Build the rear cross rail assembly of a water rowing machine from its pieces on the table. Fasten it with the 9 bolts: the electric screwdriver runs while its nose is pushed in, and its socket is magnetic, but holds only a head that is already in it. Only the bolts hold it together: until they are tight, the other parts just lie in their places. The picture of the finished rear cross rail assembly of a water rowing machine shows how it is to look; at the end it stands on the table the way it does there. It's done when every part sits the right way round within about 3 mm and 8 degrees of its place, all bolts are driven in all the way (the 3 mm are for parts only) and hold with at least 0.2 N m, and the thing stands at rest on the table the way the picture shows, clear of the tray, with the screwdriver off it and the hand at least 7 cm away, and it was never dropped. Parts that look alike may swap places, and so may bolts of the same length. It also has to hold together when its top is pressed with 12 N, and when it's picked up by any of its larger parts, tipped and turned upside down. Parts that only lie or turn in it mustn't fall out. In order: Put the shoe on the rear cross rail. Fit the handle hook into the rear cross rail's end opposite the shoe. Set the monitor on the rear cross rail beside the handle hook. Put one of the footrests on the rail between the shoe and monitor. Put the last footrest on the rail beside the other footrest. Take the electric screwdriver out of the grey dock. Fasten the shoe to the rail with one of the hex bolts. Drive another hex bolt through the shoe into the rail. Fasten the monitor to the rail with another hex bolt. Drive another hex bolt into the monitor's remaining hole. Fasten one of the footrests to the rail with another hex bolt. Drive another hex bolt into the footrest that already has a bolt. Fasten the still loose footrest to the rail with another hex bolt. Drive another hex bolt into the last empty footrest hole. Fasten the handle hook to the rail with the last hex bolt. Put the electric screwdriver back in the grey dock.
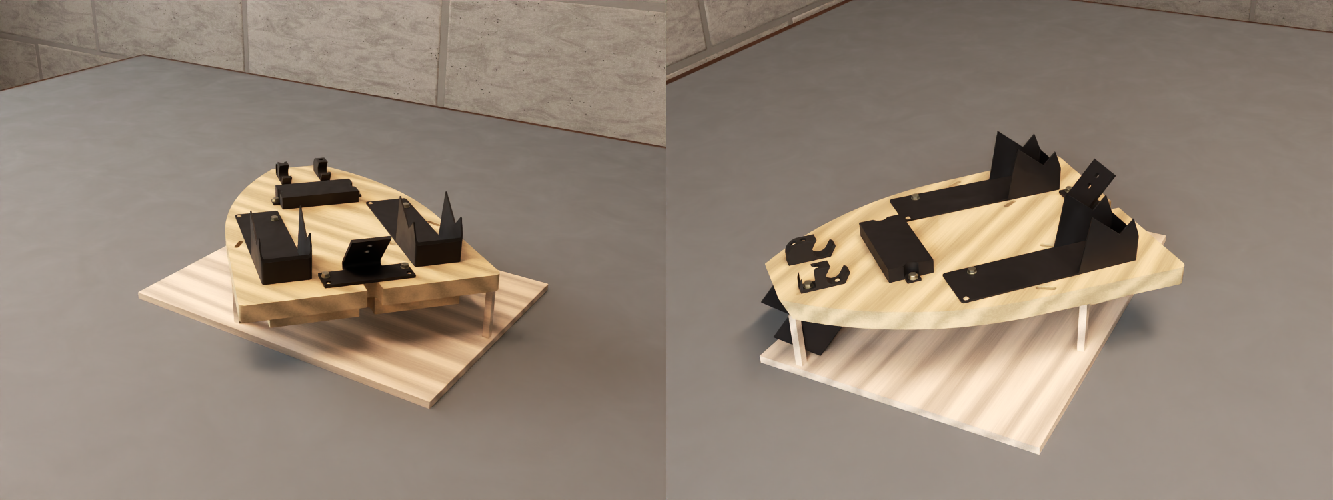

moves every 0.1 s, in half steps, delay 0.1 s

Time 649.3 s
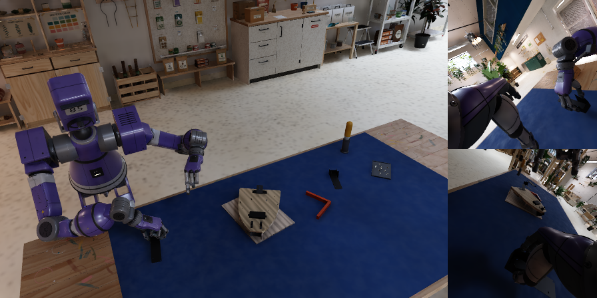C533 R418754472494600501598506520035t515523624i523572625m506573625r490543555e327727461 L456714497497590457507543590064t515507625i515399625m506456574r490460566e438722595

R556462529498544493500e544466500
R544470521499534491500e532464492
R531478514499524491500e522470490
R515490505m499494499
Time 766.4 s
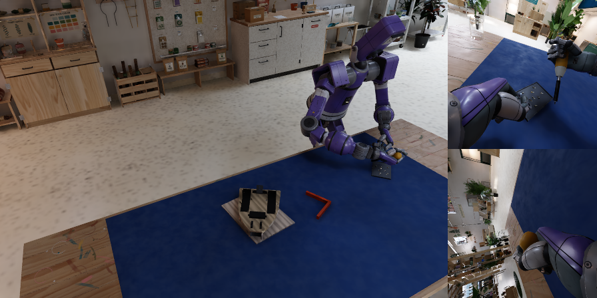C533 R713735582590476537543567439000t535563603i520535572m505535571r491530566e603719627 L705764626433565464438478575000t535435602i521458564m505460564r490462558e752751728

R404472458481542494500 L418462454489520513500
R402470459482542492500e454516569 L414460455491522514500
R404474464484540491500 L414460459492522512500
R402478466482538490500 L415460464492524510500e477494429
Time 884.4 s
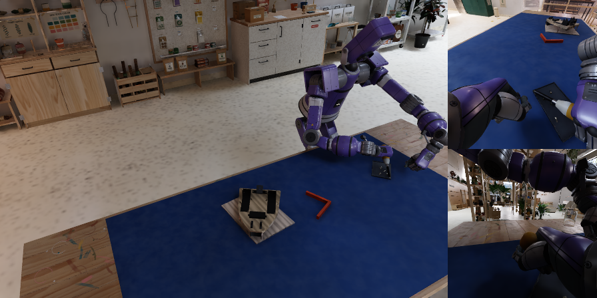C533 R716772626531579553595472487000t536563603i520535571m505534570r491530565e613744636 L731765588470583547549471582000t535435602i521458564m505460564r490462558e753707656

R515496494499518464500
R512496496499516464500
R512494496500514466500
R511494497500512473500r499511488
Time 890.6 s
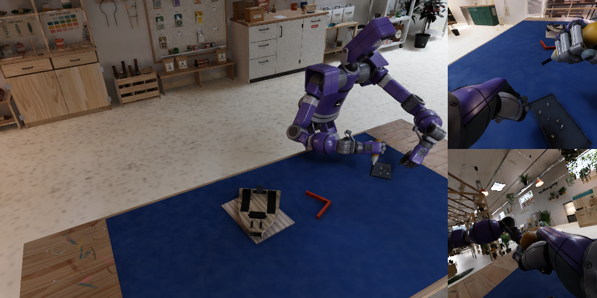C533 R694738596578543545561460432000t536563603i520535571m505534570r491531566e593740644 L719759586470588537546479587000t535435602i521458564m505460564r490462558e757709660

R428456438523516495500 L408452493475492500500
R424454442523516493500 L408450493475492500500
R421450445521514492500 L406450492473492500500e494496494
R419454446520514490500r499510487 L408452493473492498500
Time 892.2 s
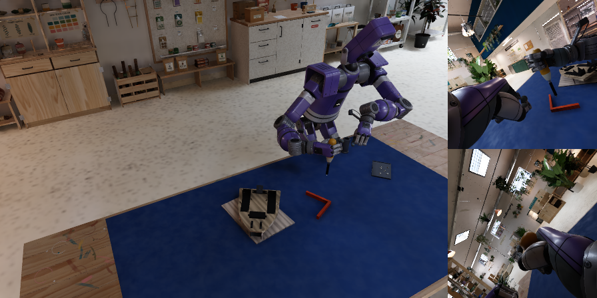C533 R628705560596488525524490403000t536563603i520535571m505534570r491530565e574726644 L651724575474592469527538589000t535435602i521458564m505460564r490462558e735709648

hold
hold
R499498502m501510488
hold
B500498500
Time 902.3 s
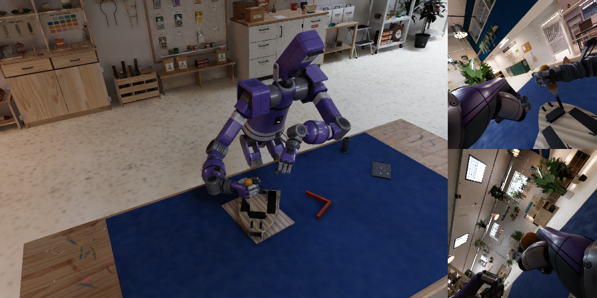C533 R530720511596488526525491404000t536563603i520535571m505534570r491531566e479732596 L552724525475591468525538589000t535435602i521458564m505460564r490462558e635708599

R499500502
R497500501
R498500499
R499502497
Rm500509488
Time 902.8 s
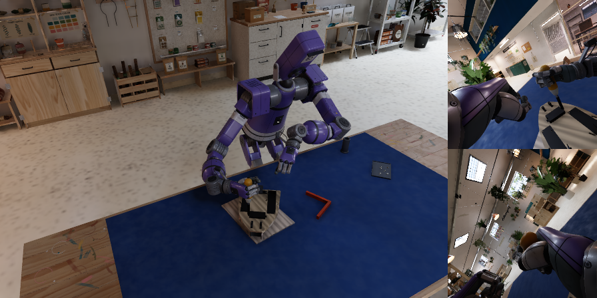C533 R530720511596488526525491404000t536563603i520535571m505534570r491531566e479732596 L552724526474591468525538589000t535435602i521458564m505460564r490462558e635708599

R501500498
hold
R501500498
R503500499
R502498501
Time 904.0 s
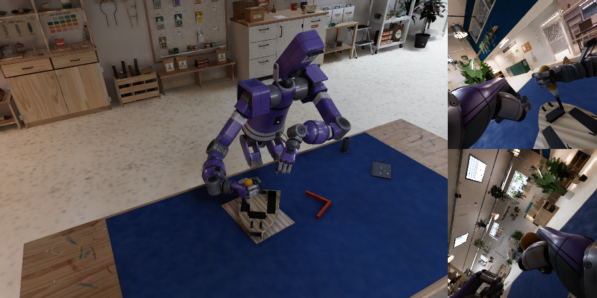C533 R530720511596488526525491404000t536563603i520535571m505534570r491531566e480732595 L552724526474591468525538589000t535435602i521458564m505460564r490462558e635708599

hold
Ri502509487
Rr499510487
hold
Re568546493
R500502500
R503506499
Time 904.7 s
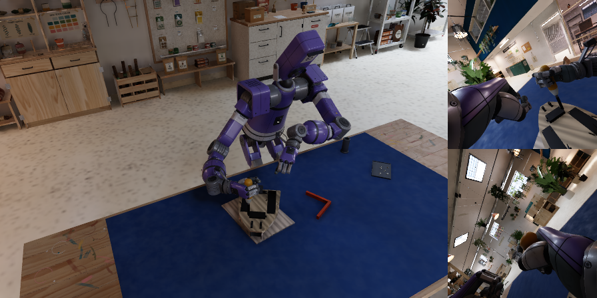C533 R530720511596488526525490404000t536563603i520535571m505534570r491531566e484736595 L552724526475591468525538589000t535435602i521458564m505460564r490462558e635708599

R500508500
hold
R500506500
hold
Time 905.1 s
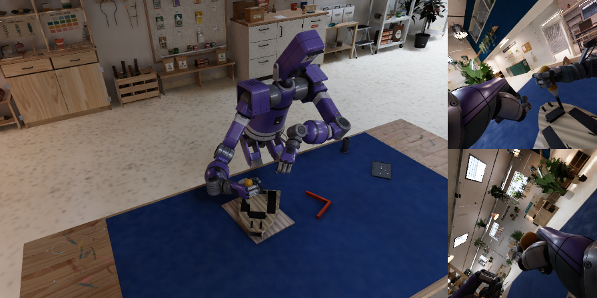C533 R530721511596488526525491404000t536563603i520535571m505534570r491531566e488738594 L552724526475591468525538589000t535435602i521458564m505460564r490462558e635708599

R500508500
hold
hold
hold
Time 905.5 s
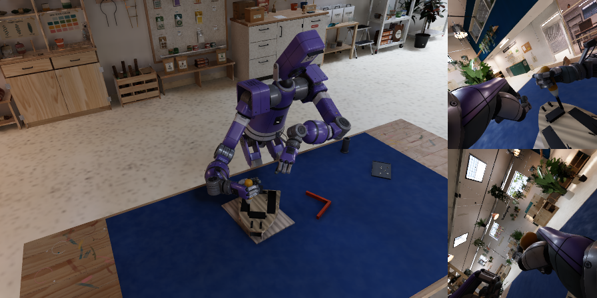C533 R530721511596489526525491404000t536563603i520535571m505534570r491531566e488738595 L552724526474591468525538589000t535435602i521458564m505460564r490462558e635708599

hold
R499508497
hold
hold
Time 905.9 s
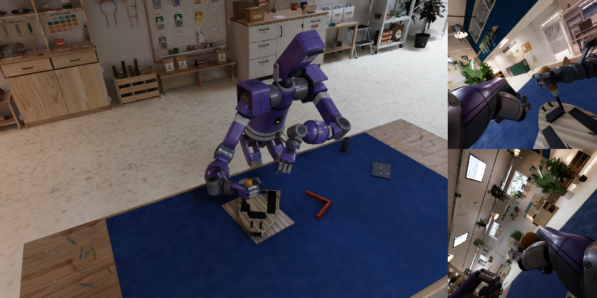C533 R530721511596489526525491404000t536563603i520535571m505534570r491531566e488738594 L552724526474591468525538589000t535435602i521458564m505460564r490462558e635708599

Ri501509486
hold
hold
R498508499
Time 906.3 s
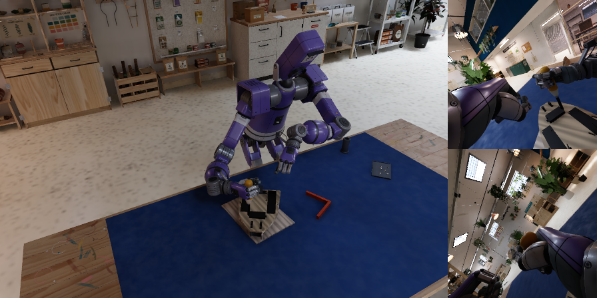C533 R530721511596489526525491404000t536563603i519535571m505534570r491531566e488738594 L552724526474591468525538589000t535435602i521458564m505460564r490462558e635708599

hold
hold
hold
hold
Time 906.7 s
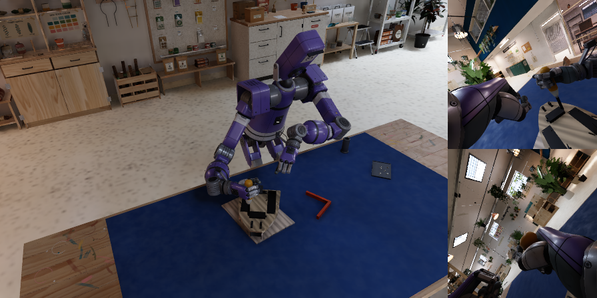C533 R530722511596489526525491404000t536563603i519535571m505534570r491531566e488738594 L552724526474591468525538589000t535435602i521458564m505460564r490462558e635708599

hold
hold
hold
hold
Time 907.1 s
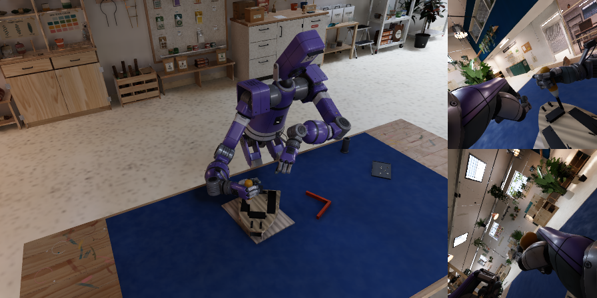C533 R530722511596489526525491404000t536563603i519535571m505534570r491531566e488738594 L552724526474591468525538589000t535435602i521458564m505460564r490462558e635708599

hold
hold
R500508500
Ri502509486
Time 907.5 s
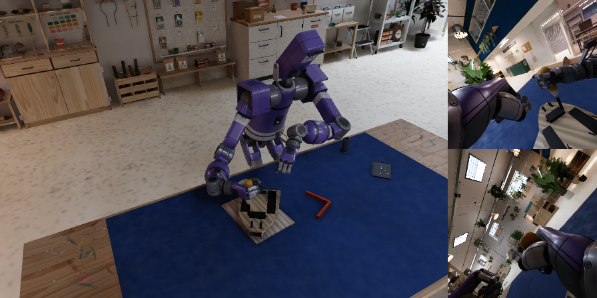C533 R530722511596489526525491404000t536563603i519535571m505534570r491531566e488738594 L552724526474591468525538589000t535435602i521458564m505460564r490462558e635708599

hold
hold
hold
R499508497
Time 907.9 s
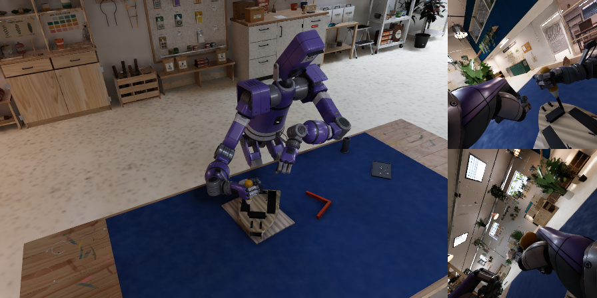C533 R530722511596489526525491404000t536563603i520535571m505534570r491531566e489738595 L552724526474591468525538589000t535435602i521458564m505460564r490462558e635708599

hold
hold
hold
hold
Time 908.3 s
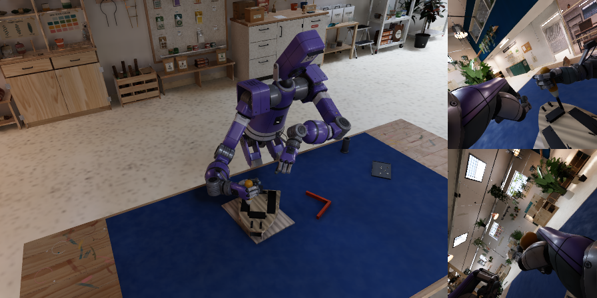C533 R530722511596489526525491404000t536563603i520535571m505534570r491531566e489738594 L552724526474591468525538589000t535435602i521458564m505460564r490462558e635708599

hold
hold
hold
hold
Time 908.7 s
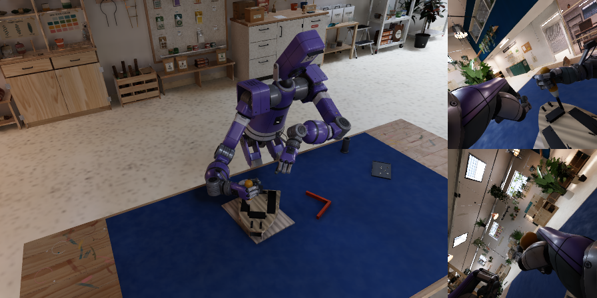C533 R530722511596489526525491404000t536563603i520535571m505534570r491531566e489738594 L552724526474591468525538589000t535435602i521458564m505460564r490462558e635708599

hold
Rm500510489
hold
R498508499
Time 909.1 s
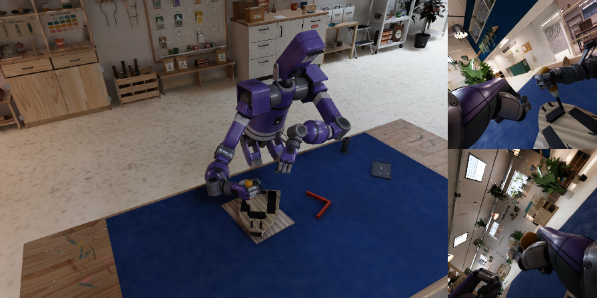C533 R530722511596489526525491404000t536563603i520535571m506534570r491530565e489738594 L552724526474591468525538589000t535435602i521458564m505460564r490462558e635708599

hold
hold
Ri501509487
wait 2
Rm500510489r499510488
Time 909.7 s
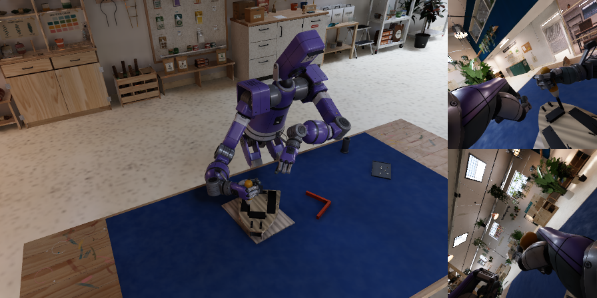C533 R530722511596489526525491404000t536563603i519535571m506534570r491531566e489738594 L552724526474591468525538589000t535435602i521458564m505460564r490462558e635708599

R500504500e511506499
R500498500
R500494500i502509487
hold
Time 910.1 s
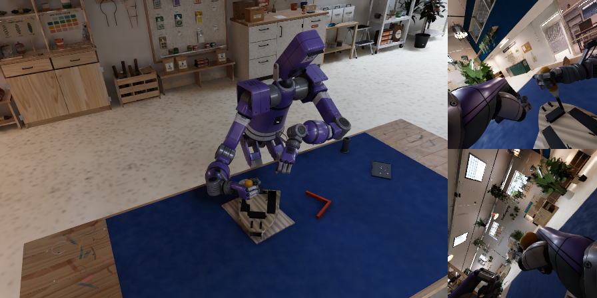C533 R530722511596489526525491404000t536563603i519535571m506534570r491531566e490739594 L552724526474591468525538589000t535435602i521458564m505460564r490462558e635708599

R498502499
R498508499
R500512500
R501512498r499510487
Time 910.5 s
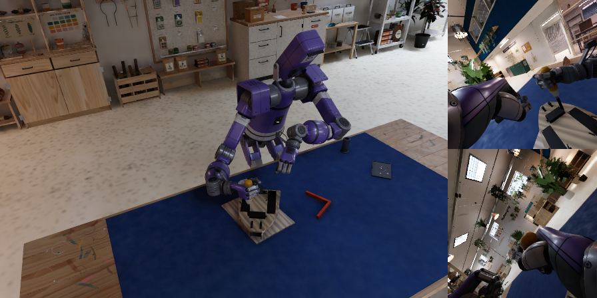C533 R530722511596489526525491404000t536563603i520535571m506534571r491531566e490739594 L552724526474591468525538589000t535435602i521458564m505460564r490462558e635708599

hold
hold
R500504500
R500498500
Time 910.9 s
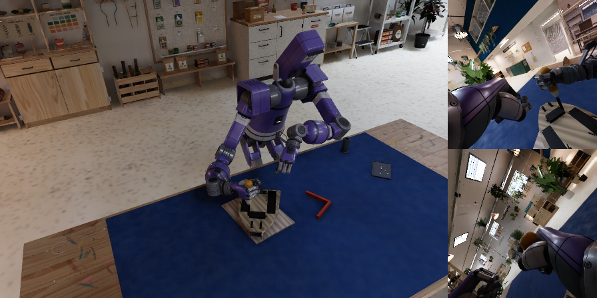C533 R530722511596489526525491404000t536563603i520535571m506534570r491531566e490739594 L552724526474591468525538589000t535435602i521458564m505460564r490462558e635708599

R500494500
hold
R500502500
R500508500
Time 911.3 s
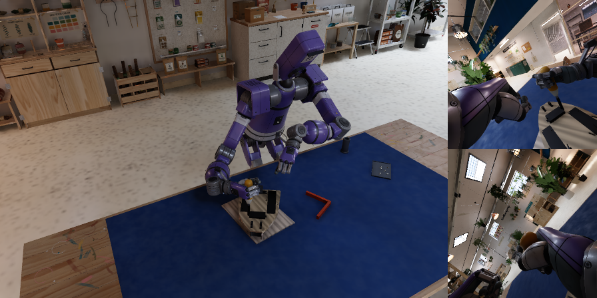C533 R530721511596489526525491404000t536563603i520535571m506534570r491531566e490739594 L552724525474591468525538589000t535435602i521458564m505460564r490462558e635708599

R499514497m500509488
hold
hold
Ri501509487
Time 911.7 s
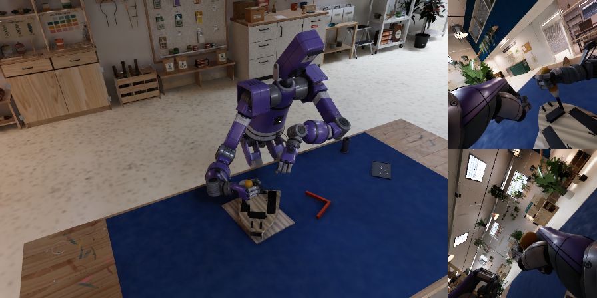C533 R530722511596489527526491404000t536563603i520535571m506534570r491530565e490739594 L552724526474591468525538589000t535435602i521458564m505460564r490462558e635708599

R498504499
R498498499
R498494499
R500496500
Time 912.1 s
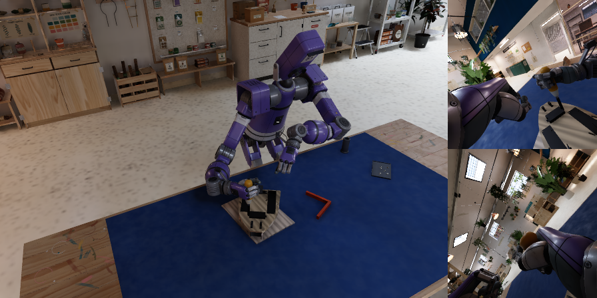C533 R530722511596489526525491404000t536563603i519535571m506534570r491531566e490739594 L552724526474591468525538589000t535435602i521458564m505460564r490462558e635708599

R500502500
R500508500
R500514500
hold
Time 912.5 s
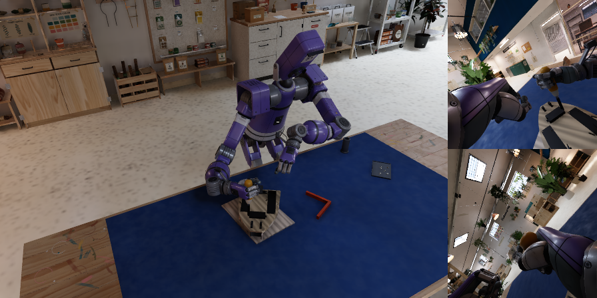C533 R530722511596488526525491404000t536563603i519535571m505534570r491531566e490739594 L552724526474591468525538589000t535435602i521458564m505460564r490462558e635708599

hold
R499508497
R498506499
R498498499
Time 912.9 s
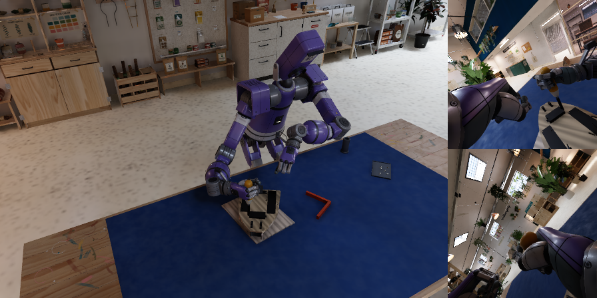C533 R530722511596489526525491404000t536563603i519535571m506534570r491531566e490739594 L552724526474591468525538589000t535435602i521458564m505460564r490462558e635708599

R500494500m499510489
hold
R501502498i502509487
R501510498m500510489
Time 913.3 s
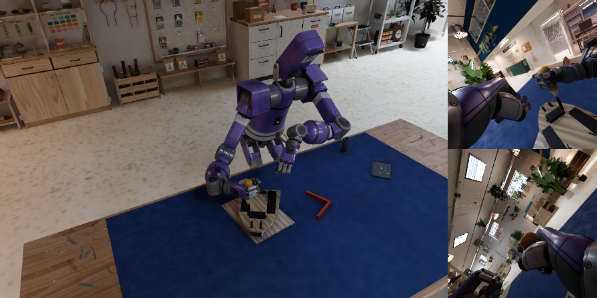C533 R530721511596489526525491404000t536563603i519535571m505534570r491531566e490739594 L552724526474591468525538589000t535435602i521458564m505460564r490462558e635708599

R500514500
R498512499r500510488
R499510497
hold
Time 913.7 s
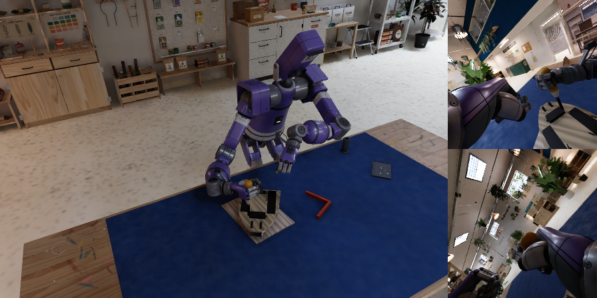C533 R530722511596489527526491404000t536563603i520535571m505534570r491531566e490739594 L552724526474591468525538589000t535435602i521458564m505460564r490462558e635708599

Rr499510487
hold
hold
hold
Rm500509488
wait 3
R494504500499500496500
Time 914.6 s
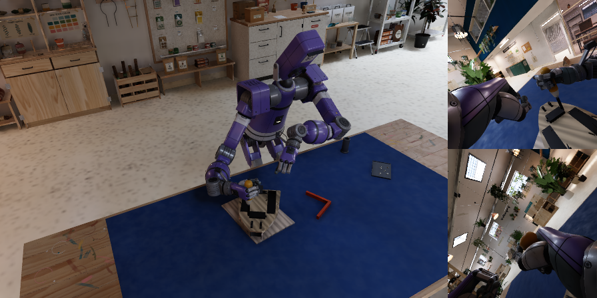C533 R530722511596489526525491404000t536563603i520535571m505534570r491531566e490739594 L552724526474591468525538589000t535435602i521458564m505460564r490462558e635708599

R489502501499500491500
R485498501499500489500
R482496503498500487500
R480496502498500487500
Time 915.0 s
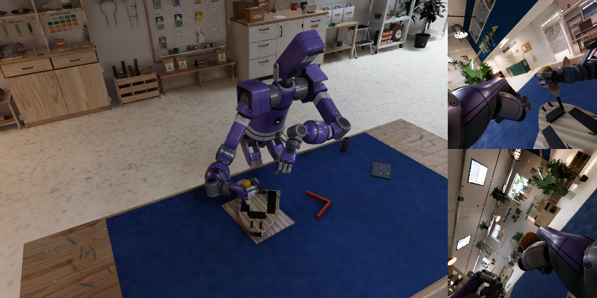C533 R528721511595485526524489404000t536563603i520535571m505534570r491531566e490739594 L552724526474591468525538589000t535435602i521458564m505460564r490462558e635708599

R482496503498500487500
R487496502499500489500i501509486
R491498501
R498496499
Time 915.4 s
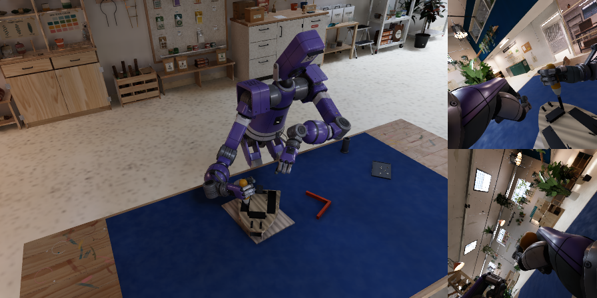C533 R525720512594477526523486404000t536563603i520535571m505534570r491531566e492740594 L552724526474591468525538589000t535435602i521458564m505460564r490462558e635708599

R504496499501500503500
R511494499500500506500
R513494500501500509500
R517494499500500513500m501509488r499510486
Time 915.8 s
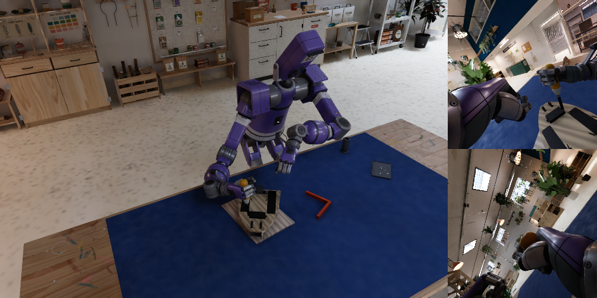C533 R526720512594479526524487404000t536563603i519535571m505534570r491531566e492740594 L552724525475591468525538589000t535435602i521458564m505460564r490462558e635708599

R520500498502500513500
R518502497503500511500
R513502498501500509500r499510487
R508500501500500506500
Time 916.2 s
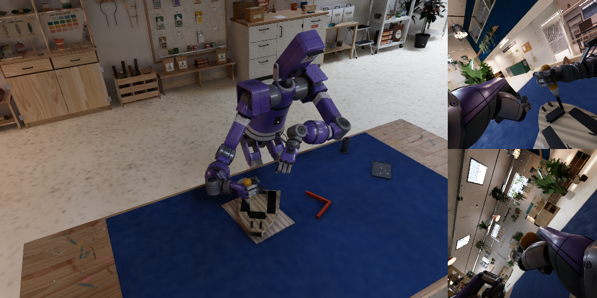C533 R530720511596486526525490404000t536563603i519535571m506534570r491530565e490739594 L552724525475591468525538589000t535435602i521458564m505460564r490462558e635708599

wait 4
Rm500510488
hold
hold
Ri502509487
hold
Rm500510489
hold
hold
hold
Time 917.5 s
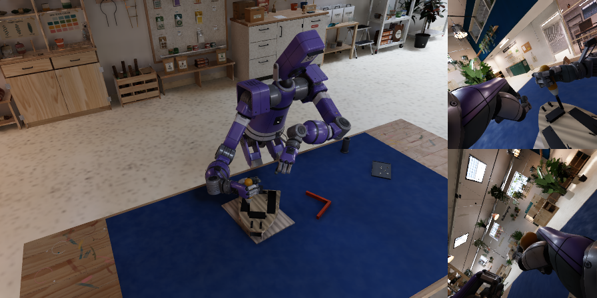C533 R530720511596488526525491404000t536563603i520535571m506534570r491531566e490739594 L552724525475591468525538589000t535435602i521458564m505460564r490462558e635708599

hold
hold
hold
hold
hold
hold
Rr499510488
hold
hold
hold
hold
Rm500509488
Rr500510487
Ri502509486
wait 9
Rr499510487
hold
hold
hold
hold
hold
hold
hold
R500492500 L504498499503500499500
R500474500 L517496499507500498500e517472493
R500454500 L535496497514500496500e530454491
